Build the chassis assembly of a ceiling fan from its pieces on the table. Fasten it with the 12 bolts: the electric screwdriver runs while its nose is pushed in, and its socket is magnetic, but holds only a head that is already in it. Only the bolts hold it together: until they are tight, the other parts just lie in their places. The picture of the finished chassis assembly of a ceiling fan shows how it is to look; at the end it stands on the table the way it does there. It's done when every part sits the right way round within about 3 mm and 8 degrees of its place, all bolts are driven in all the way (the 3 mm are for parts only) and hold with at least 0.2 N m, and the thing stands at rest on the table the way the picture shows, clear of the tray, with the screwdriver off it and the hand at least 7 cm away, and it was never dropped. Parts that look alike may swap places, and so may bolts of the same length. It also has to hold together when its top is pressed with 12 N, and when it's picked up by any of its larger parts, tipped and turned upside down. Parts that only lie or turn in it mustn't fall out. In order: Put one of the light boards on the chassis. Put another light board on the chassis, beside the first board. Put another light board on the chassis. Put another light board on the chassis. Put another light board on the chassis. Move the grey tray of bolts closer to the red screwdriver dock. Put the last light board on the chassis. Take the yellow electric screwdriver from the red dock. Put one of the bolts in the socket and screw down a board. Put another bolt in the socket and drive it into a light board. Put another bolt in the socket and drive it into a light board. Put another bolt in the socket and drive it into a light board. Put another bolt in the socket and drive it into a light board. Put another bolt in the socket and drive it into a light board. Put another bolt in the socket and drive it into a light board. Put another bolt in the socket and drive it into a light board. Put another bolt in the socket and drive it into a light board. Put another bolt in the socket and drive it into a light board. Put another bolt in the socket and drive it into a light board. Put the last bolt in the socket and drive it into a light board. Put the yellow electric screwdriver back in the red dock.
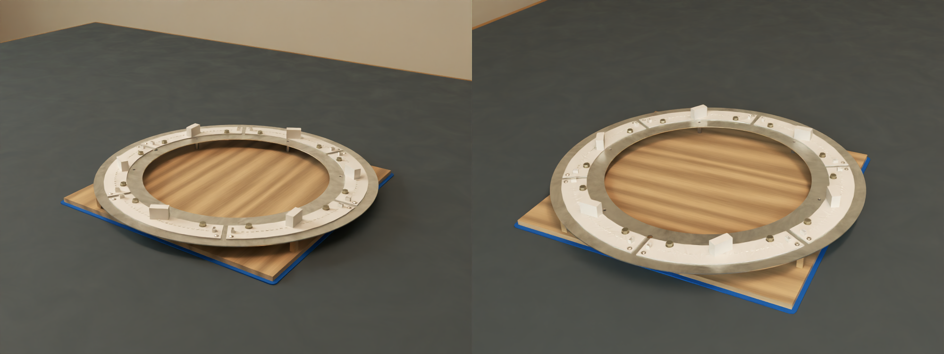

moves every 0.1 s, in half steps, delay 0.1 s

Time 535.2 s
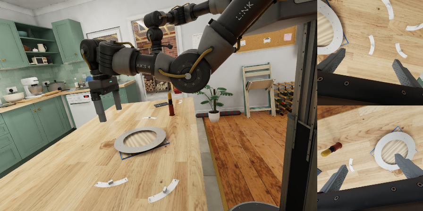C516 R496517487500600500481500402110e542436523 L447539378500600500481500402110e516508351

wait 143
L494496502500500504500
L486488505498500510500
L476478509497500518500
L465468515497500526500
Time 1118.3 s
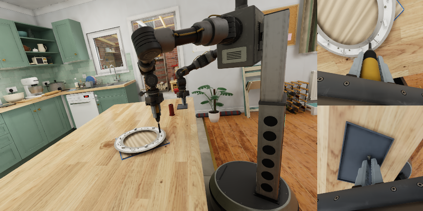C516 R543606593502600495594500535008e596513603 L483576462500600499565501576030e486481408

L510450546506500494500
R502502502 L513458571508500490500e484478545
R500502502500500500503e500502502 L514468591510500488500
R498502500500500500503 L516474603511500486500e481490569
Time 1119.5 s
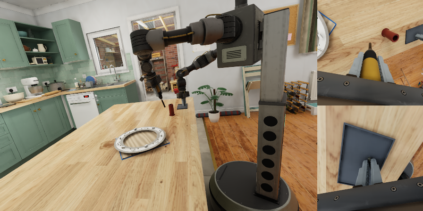C516 R542608594502600496595499532006e595512600 L490554519526594522560467573030e480474446

R500502500500500500494e505516518 L518480605513500485500
L518486605515500485500e509514568
L518496599515500485500
L515514579513500487500
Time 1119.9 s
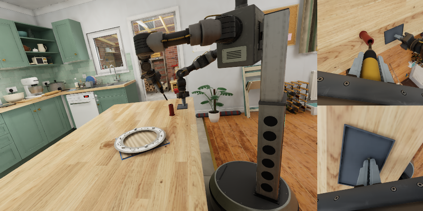C516 R542608594502600496595500532002e596515602 L494551541537588531555453569030e482477462

L512538553510498488500
L505544526508498492500
L502540510
L500524502502500498500
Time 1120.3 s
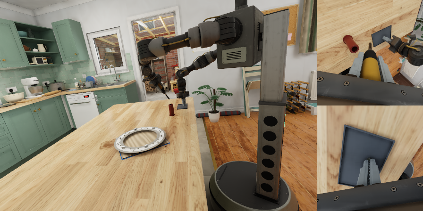C516 R542608594502600496595500532002e596514602 L496557552543583536551445566030e484484468

hold
L500500498
hold
hold
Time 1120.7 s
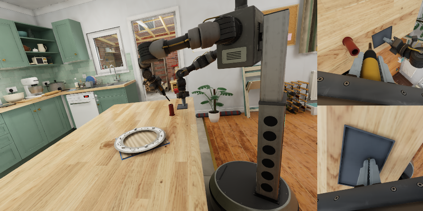C516 R542608594502600496595500532002e596514602 L496560552544582537551444565030e484486468

hold
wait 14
R502496498
R500490498498498502500
R498482498496486506500
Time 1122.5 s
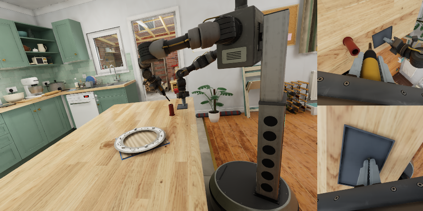C516 R542608594502600496595499532002e596514602 L496560552544582537551444565030e484486468

R494478494494470510500
R490482490491448518500
R489488488491428528500
R487490485493418536500
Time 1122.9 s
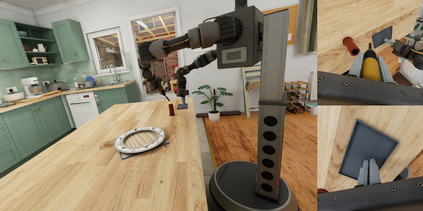C516 R541604593496600491585508553002e599512606 L496560552544582537551444565030e484486468

R487492485494416538500
R489492486498416540500
R487490483502414544500
R487490481506418548500 L508502506
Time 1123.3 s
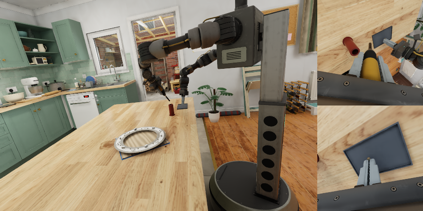C516 R538602590478595479532527591002e608511614 L496560552544582537551444565030e484486468

R487490481510418550500e535494525 L521506517
R489492484512424551500 L541514536
R489492488514430551500 L558522552
R490494490514444543500 L569526563
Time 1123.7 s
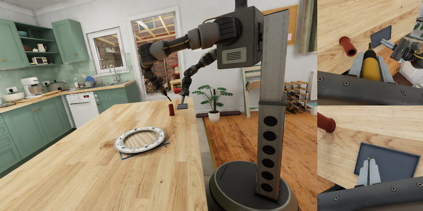C516 R535600586462586468466519592002e616510619 L501562556544582537551444565030e485488471

R494496494511462530500 L571526567
R498498496507480518500 L560526555
L544526538
L525522521
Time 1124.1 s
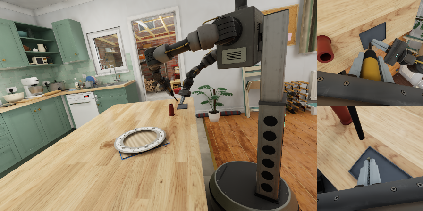C516 R534599584453579461437500577002e619511621 L515568569544582537551444565030e491493484

L514518511
L504510504
hold
L500498498
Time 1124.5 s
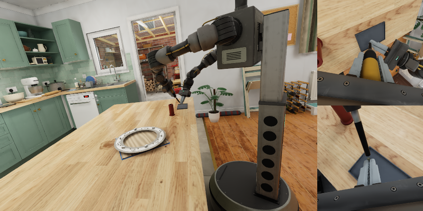C516 R534599584452579461437500577002e619511621 L519573573544582537551444565030e494496487

hold
hold
hold
R500498500
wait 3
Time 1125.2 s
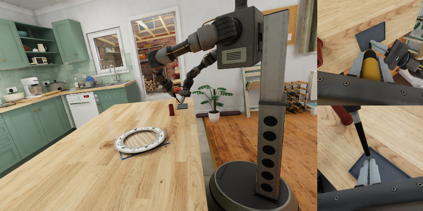C516 R534599584452579461437500577002e619511621 L519573572544582537551444565030e493497487

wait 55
L502500500
L504504502
L504506504
L504506504
L504506502
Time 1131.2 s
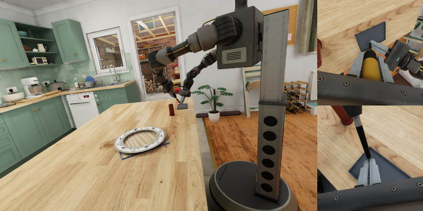C516 R534599584452579461437500577002e619511621 L520574573544582537551444565030e494497488

L504504500
L502502500
R500498498 L504504502
L506506502
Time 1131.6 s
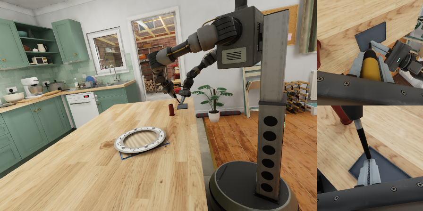C516 R534600584453579462437500577002e619511621 L520575573544582537551444565030e495498488

L506508504500500500500
L506508504
R496494496498498502500 L506508502
L506508502
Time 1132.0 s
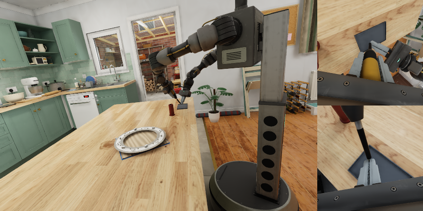C516 R534600584453580462437500577001e619511621 L521576574544582537551444565030e495498489

hold
hold
hold
L502502500
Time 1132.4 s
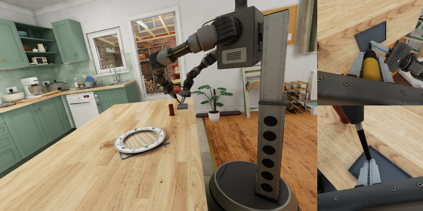C516 R534600585453579461436500577002e619511621 L521576574544582536551444565030e495499489

L502500500
L502498500
hold
hold
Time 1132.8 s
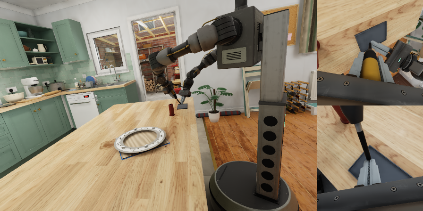C516 R534600584453579461436500577002e619511621 L521576573544582536551444565030e495499489

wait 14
L502500500
L502496500
R496496498500500502514 L500494498
R498496498500500502511
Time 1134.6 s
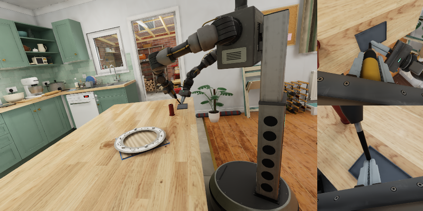C516 R534600584453579461436500577002e619511621 L521576573543582537551444565030e495498488

hold
hold
hold
hold
R504500500 L500496498
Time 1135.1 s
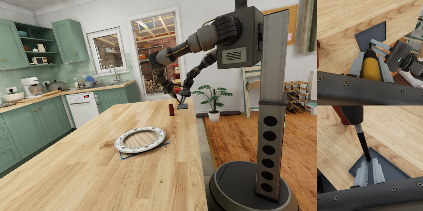C516 R534599584452579461436499577013e619511621 L521575573544582537551444565030e495499488

R516496505504498496500 L498492496
R532490509508496494500 L497488488
R553482518514494491500 L499484470498500504500e483482477
R573474525519490487500 L504484448494500506500
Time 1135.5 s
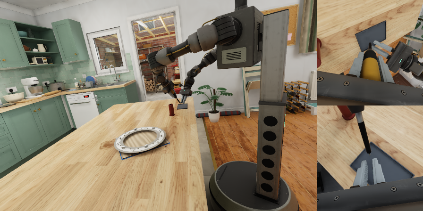C516 R540598586457583465434498575013e622507624 L520574570543583536551445566030e493497485

R587466530521488485500 L513486424494500508500
R593466532521488483500 L516490407494500508500
R593466534523486483500 L508490398492500508500
R593470534523486481500 L496494400492500508500
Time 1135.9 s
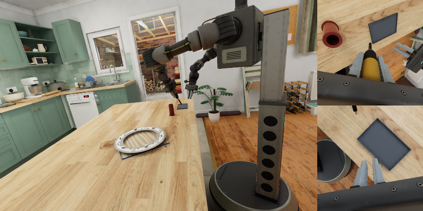C516 R560590593470592476427494568013e631495630 L523571552537587532554452569030e486494471

R593470534521486481500 L484496401490502512500
R595468534521486481500e525446515 L472498403487502513500
R599466536521486479500 L460498402485500515500e484468443
R597464538519486479500 L452498400485500515500
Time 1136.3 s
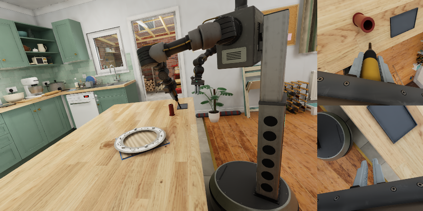C516 R578585600483598487421494560013e636486633 L518571533530592525559462571030e483492460

R593468534517486479500 L446496404485500515500
R585476528515486481500 L446498406485500515500
R561480523513490487500 L442494410489500514500
R539486516508494490500 L440496409490500512500
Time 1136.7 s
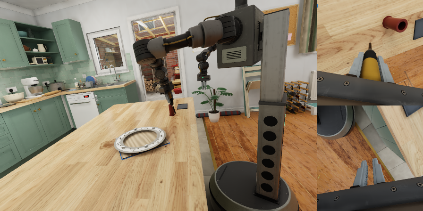C516 R596578606496600498414498552013e642477635 L507570512518597516562476575030e480486447

R518494505 L438496411490500512500
R504498500 L437496415490500512500e502476440
L435496415490500512500
L437496415490500512500
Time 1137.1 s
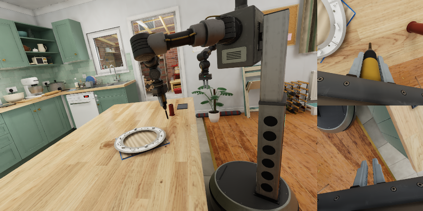C516 R600577608500600500414500550013e644476635 L492570491509599508564488576030e481480429

L441498416490500512500
L449504422492500512500
L460512440494500510500
L472518459494500506500
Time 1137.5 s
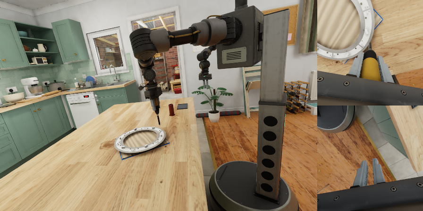C516 R600577608500600500414500550013e644476635 L481571476502600502564497577030e483480419

L485516479
L496512496
hold
L502500500
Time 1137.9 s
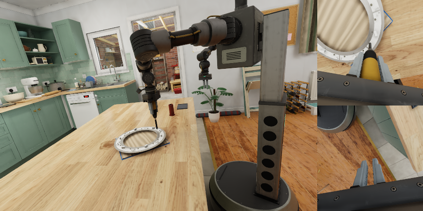C516 R600577608500600500414500550013e644476635 L478574472500600500564500576030e483481417

hold
hold
hold
hold
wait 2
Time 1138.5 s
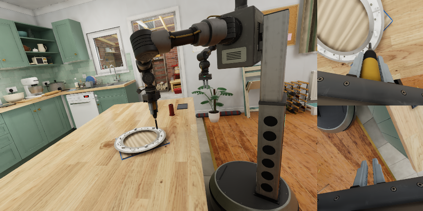C516 R600577608500600500414500550013e644476635 L478574472500600500564500576030e483481417

L500498500500500502500
hold
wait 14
L502500500498500498500
L502502500
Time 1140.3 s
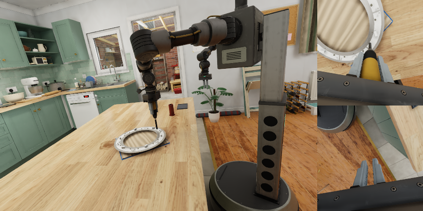C516 R600577608500600500414500550013e644476635 L478574472499600500564500576030e483481417

hold
L502500502
L502500500
L500500500
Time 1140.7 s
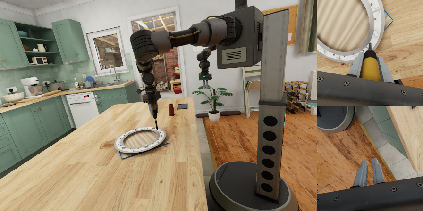C516 R600577608500600500414500550013e644476635 L479575472500600499564500576030e483482418

L500500500
hold
hold
hold
L500498502
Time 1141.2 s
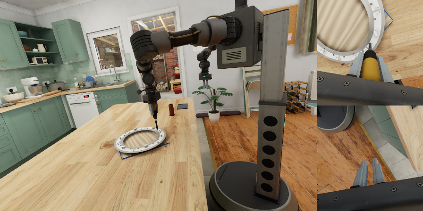C516 R600577608500600500414500550013e644476635 L479575472500600499564500576030e483482418

hold
L500498500
hold
hold
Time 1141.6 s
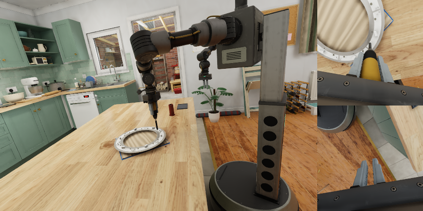C516 R600577608500600500414500550013e644476635 L479575472500600499564501576030e483482418

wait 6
L502500500
L500506500
L500508500
L500508500
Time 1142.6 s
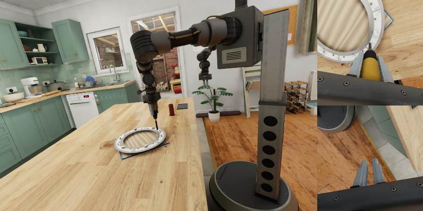C516 R600577608500600500414500550013e644476635 L479576472500600499564501576030e483482418

L502508500
L500508500
hold
hold
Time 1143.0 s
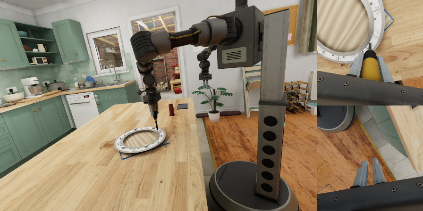C516 R600577608500600500414500550013e644476635 L479577472500600499564501576030e483483418

hold
hold
hold
hold
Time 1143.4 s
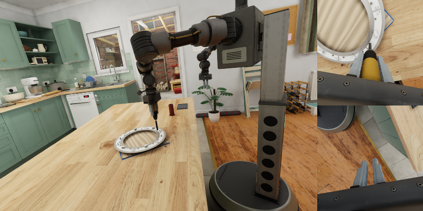C516 R600577608500600500414500550013e644476635 L479577472500600499564501576030e483483418

hold
hold
hold
L500506502
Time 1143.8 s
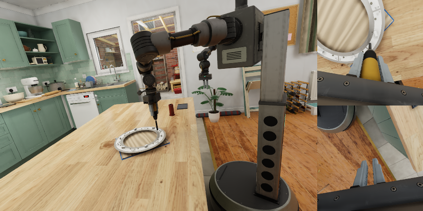C516 R600577608500600500414500550013e644476635 L479577472500600499564501576030e483483418

hold
L500506502502500500500
hold
L498506500
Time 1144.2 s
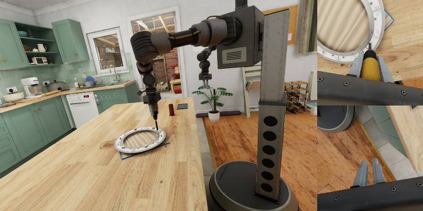C516 R600577608500600500414500550013e644476635 L479577472500600498564501576030e483483419

hold
L500506500
L500506500
hold
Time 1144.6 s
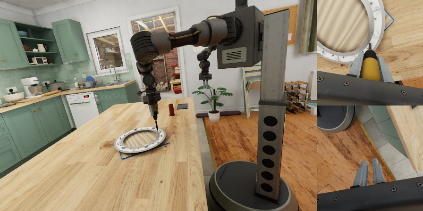C516 R600577608500600500414500550013e644476635 L479577472500600499564501577030e483483419

hold
L498506500
L498508500
hold
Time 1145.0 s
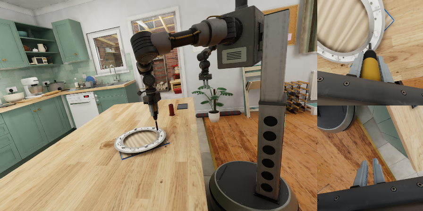C516 R600577608500600500414500550013e644476635 L479577472500600499564501576030e483483419

hold
hold
L500508500
hold
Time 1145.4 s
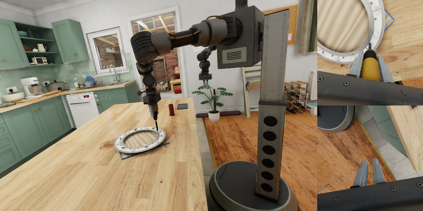C516 R600577608500600500414500550013e644476635 L479578472500600499564501577030e483483418

hold
hold
hold
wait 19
L498506500
